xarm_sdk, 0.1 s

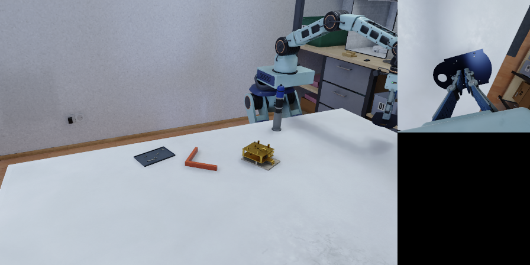R 693 66 144, 0 1 -100, -52 86 1, 7. Base. Camera 1581 -1134 663, -85 32 -43, 36 93 -1
arm.set_servo_cartesian([692.5, 65.6, 143.7, 179.5, 0.1, -148.9])
arm.set_gripper_position(45)
base.move(0.0, 0.0, 0.0)

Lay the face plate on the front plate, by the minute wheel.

arm.set_servo_cartesian([691.0, 64.4, 160.3, 179.5, 0.1, -153.7])
arm.set_gripper_position(2)
base.move(0.0, 0.2, 0.0)
